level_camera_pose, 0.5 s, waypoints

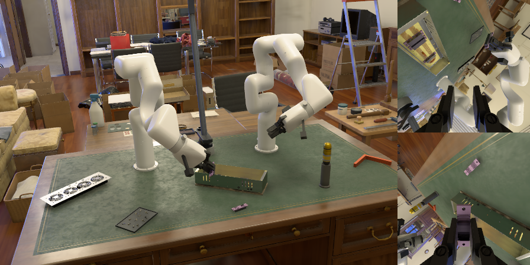R 3 665 1363, 70 70 16, -70 63 32, 16. L 289 592 1522, -85 49 -21, -27 -73 -63, 26. Camera 856, -2 36 93, 100 5 0
R501666591570570516430563532016 L572648631415549479473427437026

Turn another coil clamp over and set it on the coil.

R518646604594525522468587537000 L557636619403504476507410457026
